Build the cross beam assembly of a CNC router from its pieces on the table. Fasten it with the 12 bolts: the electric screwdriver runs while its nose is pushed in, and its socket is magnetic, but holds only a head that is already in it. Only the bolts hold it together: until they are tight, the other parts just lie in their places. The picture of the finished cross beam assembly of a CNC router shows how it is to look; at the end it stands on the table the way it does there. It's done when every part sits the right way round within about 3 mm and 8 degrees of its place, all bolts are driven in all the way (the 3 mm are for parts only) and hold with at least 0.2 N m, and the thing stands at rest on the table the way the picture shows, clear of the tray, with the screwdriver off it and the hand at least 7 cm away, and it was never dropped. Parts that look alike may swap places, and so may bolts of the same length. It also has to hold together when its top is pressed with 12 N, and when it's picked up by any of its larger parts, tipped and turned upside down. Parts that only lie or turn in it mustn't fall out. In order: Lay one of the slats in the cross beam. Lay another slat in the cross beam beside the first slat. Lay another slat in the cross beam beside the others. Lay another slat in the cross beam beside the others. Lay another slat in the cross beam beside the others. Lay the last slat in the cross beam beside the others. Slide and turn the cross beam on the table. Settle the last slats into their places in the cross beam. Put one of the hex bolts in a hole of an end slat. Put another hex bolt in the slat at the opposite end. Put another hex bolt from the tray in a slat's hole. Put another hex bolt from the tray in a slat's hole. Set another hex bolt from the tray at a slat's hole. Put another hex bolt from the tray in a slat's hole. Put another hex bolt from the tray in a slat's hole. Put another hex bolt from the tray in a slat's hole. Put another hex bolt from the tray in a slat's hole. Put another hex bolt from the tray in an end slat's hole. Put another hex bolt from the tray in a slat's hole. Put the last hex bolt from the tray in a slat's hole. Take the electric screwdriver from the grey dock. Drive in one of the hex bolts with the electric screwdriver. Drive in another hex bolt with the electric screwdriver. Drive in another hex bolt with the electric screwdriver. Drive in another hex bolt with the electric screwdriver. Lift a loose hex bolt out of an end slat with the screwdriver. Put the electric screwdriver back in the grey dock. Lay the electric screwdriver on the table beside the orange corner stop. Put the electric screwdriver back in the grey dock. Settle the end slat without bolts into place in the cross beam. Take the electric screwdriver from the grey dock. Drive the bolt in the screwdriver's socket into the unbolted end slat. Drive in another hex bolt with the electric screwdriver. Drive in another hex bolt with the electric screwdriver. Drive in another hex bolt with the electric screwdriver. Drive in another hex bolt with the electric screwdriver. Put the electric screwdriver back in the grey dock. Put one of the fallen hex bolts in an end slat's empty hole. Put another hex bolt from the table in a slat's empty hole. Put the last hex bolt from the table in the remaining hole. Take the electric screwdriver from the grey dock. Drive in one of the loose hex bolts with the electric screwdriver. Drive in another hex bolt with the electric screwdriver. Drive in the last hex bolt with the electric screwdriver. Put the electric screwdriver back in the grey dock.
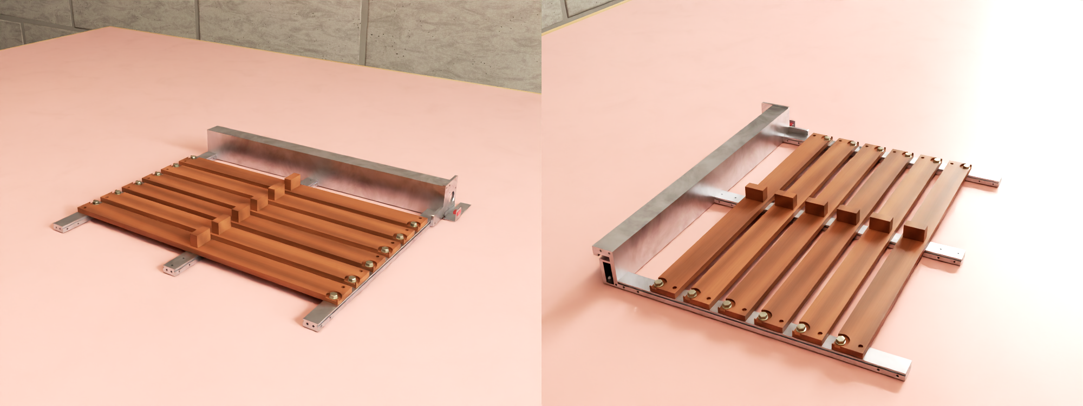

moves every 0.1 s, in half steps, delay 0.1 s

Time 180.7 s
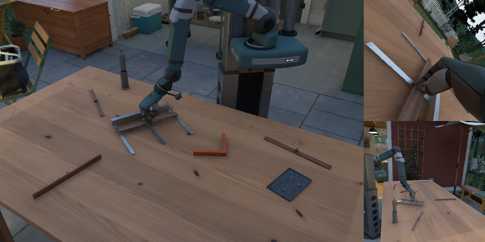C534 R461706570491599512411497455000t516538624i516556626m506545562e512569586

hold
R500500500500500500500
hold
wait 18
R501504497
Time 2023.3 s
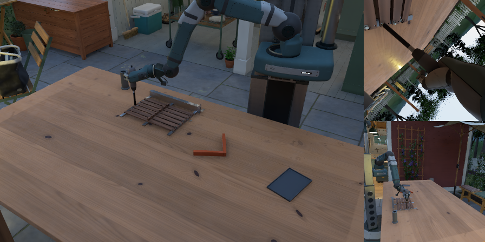C534 R432674622431510572429510431000t535563603i520537568m506536570e525581598

R495500503
R498498501
R502500499
hold
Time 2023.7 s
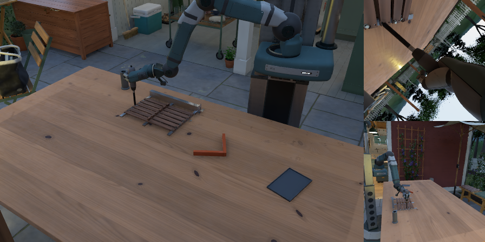C534 R431674622432511572429510431000t535563603i520537568m505535570e525582598

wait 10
R500498500
hold
R498498496
R500498496
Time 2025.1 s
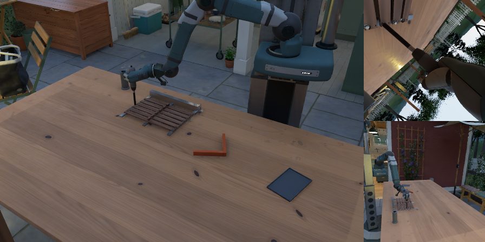C534 R431674622431511572429510431000t535563603i520537568m505535570e525582598

R506498499m501507485
R507498505
R503498510498502501500
R498496505
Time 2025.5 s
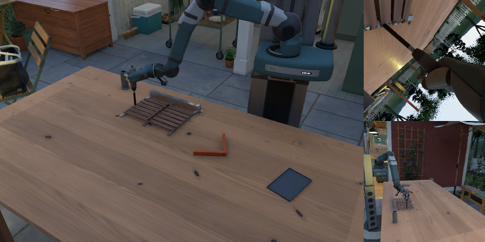C534 R432674622432510572428510431000t535563603i520537568m506535570e525582599

R494496497497500499500
R494498494
R501500497
hold
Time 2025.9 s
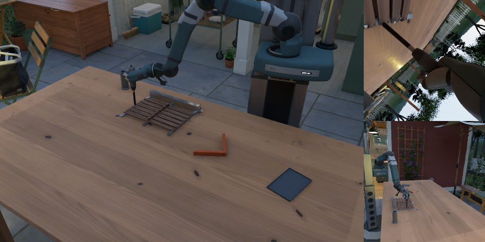C534 R431673622432511572428509431000t535563603i520537568m506535570e525582598

R503498501
R503500501
hold
R500502500
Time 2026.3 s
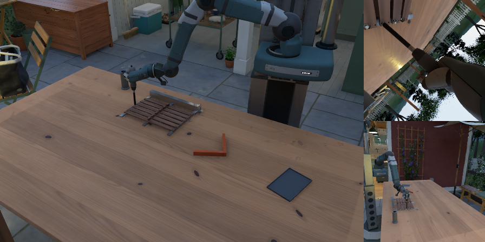C534 R431674622432511572428509431000t535563603i520537568m506535570e525581598

R500500500
hold
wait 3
Rm500508485
hold
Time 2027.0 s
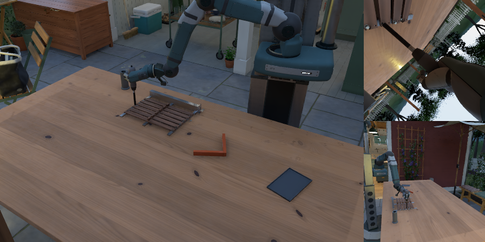C534 R431674622432511572428509431000t535563603i520537568m505535570e525582598

hold
hold
R500498500
R498498501
R498498501500500500500
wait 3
R500500500
hold
hold
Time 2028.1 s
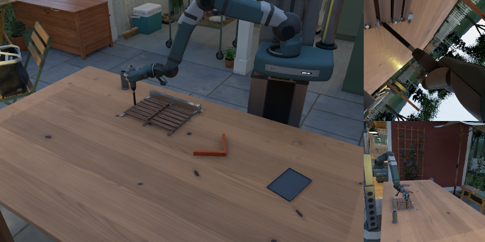C534 R431674623432511572428509431000t535563603i520537568m505535570e525582599

hold
hold
R500500500
hold
Rm501508486
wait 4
R496500500
R493500499
R493500499
R498500501
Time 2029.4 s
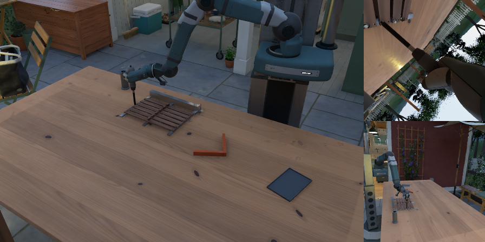C534 R430674623432511572429510431000t535563603i520537568m506535570e525582598

R510500501
R513500500m500508486
R503500496
R494500497
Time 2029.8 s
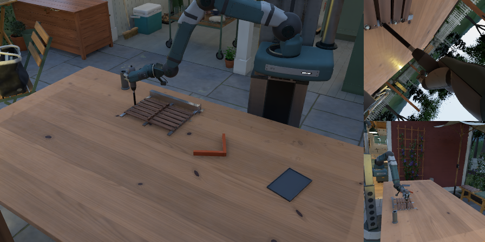C534 R431674622432511572429510431000t535563603i520537568m506535570e525581598

R498500505
R505502509
R504500503
R500500496
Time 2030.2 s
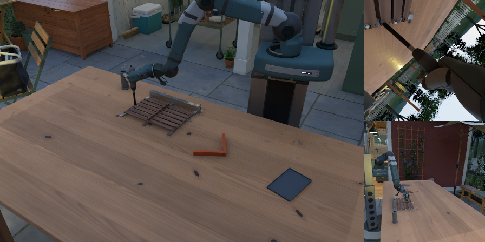C534 R431674623432511572428509431000t535563603i520537568m505535570e525582599

R496500500
R496502505
R499502503
R504502498
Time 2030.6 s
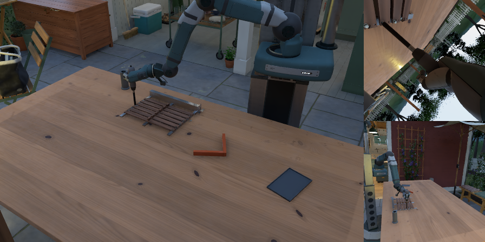C534 R431674623432511572428509431000t535563603i520537568m505535570e525582599

hold
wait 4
R500500500
R496500497
R495500496
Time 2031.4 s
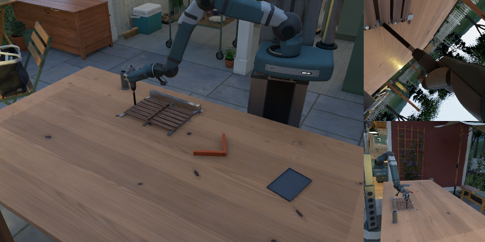C534 R431674622432512572428509431000t535563603i520537568m505535570e525582598

hold
R501500502m501508485
R507500510
R509500509
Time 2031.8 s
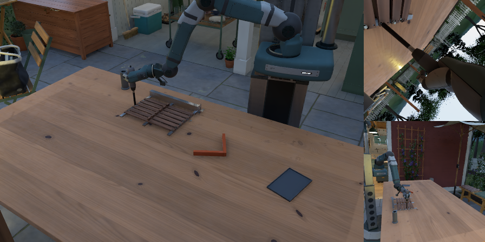C534 R430674622431511572429510431000t535563603i520537568m505535570e525582598

R505502497
R497500495
R495500503
R497500506
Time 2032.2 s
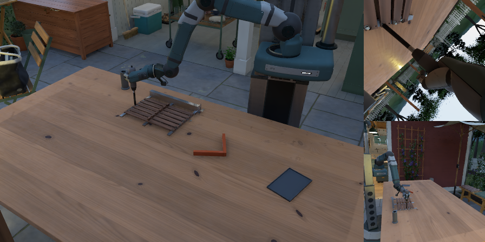C534 R431674622432511572429509431000t535563603i520537568m506535570e525582598

R503500501
hold
R495498498
hold
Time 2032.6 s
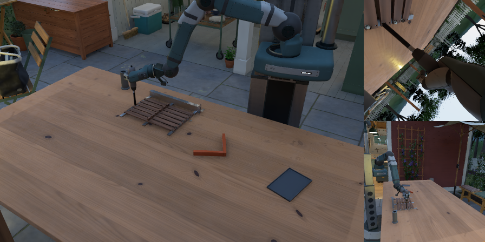C534 R431674623432511572428509431000t535563603i520537568m506535570e525582599

R500500500
R504500500
hold
hold
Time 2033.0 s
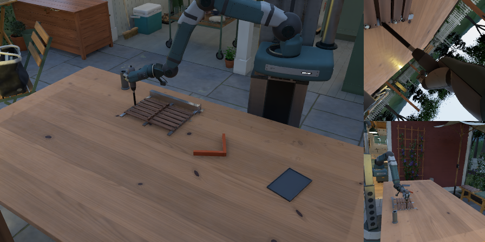C534 R431674623432511572428510431000t535563603i520537568m506535570e525582598

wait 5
Rm501508486
hold
hold
hold
R500502500
R500504500
R500506500
R500506500
Rm500508486
R500506500
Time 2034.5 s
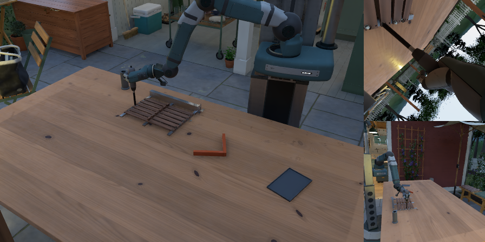C534 R431674622432511572429509431000t535563603i520537568m506535570e525582598

hold
hold
hold
hold
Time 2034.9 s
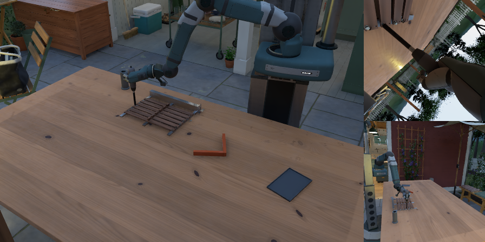C534 R431675622432512572429510431000t535563603i520537568m505535570e525582598

hold
R503506501i501509492
hold
hold
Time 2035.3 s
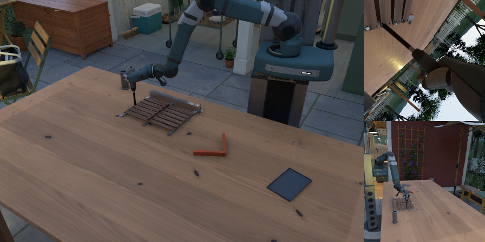C534 R431675622432512572429510431000t535563603i520537568m505535570e525582598

hold
hold
Ri501509491
Rm501508485
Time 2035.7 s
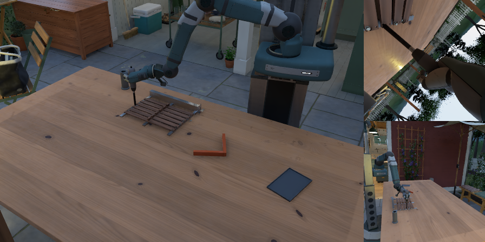C534 R431675622432512572429510431000t535563603i520537568m505535570e525582598

hold
R501506502
hold
hold
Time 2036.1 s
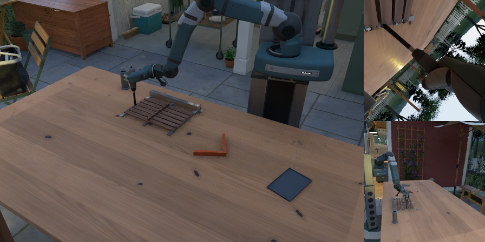C534 R431675622432511572429510431000t535563603i520537568m505535570e525583598

hold
hold
hold
hold
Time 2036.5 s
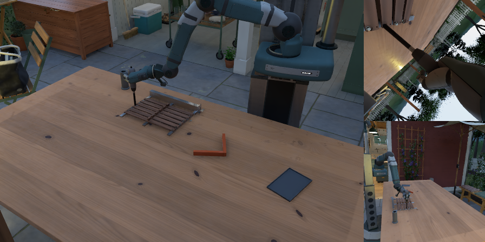C534 R431675622432511572429510431000t535563603i520537568m505535570e525583598

hold
R501506502
hold
hold
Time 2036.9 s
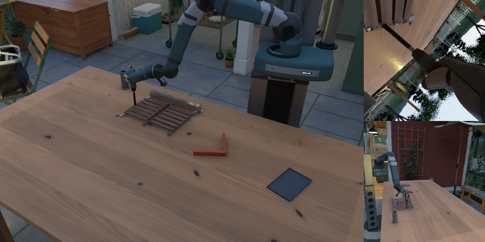C534 R431675622432511572429510431000t535563603i520537568m505535570e525583598

hold
hold
hold
R501506502
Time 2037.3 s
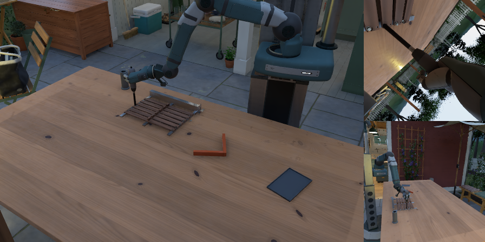C534 R431675622432511572429510431000t535563603i520537568m505535570e525583598

hold
Rm501508486
Ri500509491
R501506502
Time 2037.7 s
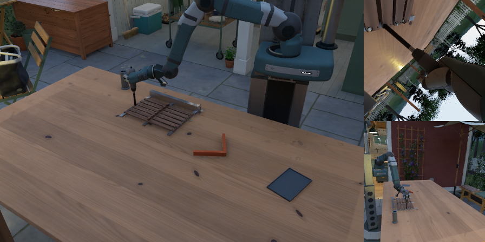C534 R431675622432511572429510431000t535563603i520537568m505535570e525583598

hold
hold
hold
hold
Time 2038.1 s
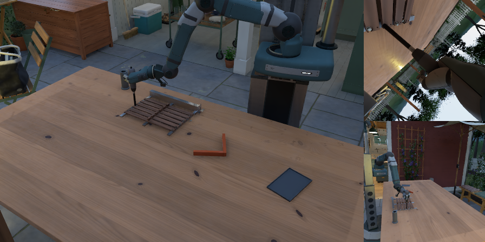C534 R431675622432511572429510431000t535563603i520537568m506535570e525583598

hold
Ri501509491
hold
hold
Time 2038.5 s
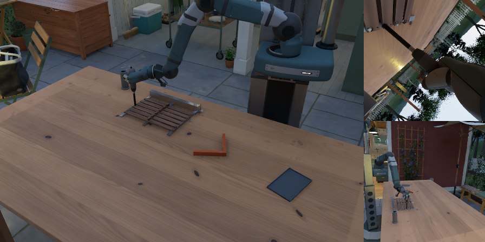C534 R431675622432511572429509431000t535563603i520537568m506535570e525583598

R500506500
hold
R502508504
Rm501507485
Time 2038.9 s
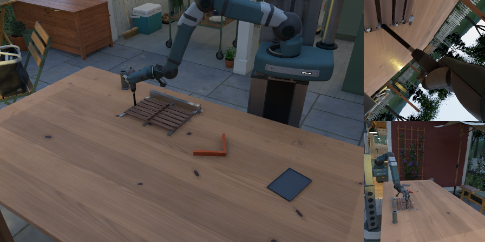C534 R430675622431511572429510430000t535563603i520537568m505536570e525583598

R503508505
R502510504
hold
hold
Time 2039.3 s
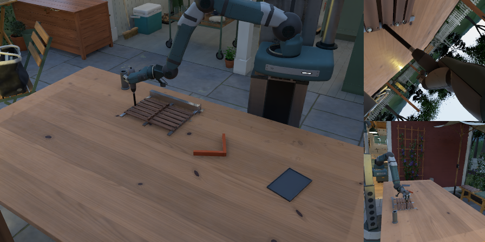C534 R431676622431511572429510431000t535563603i520537568m506535570e525584598

hold
R504510503
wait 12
R501506502
R499504498503500501500
R497500481515494499500
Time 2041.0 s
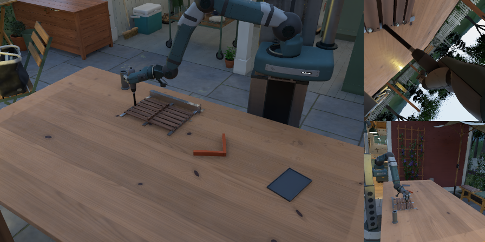C534 R431676622432512572429510431000t535563603i520537568m506535570e525584598

R493498463526490497500
R494500455530488497500
R496502454533488498500
R498504454531486499500
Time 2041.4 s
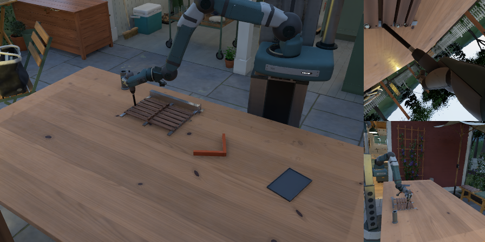C534 R429674613425498567436528429000t535563603i520537568m506535570e524584594

R499508453531488499500
R501510459529488498500
R503508467522492499500
R501502481512494501500
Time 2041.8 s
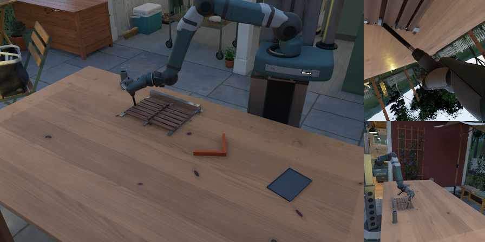C534 R428674605421487559441542431000t535563603i520537568m506535570e523585590

R502496495503498501500
R501488506494502501500
R499482512489504501500
R500486509
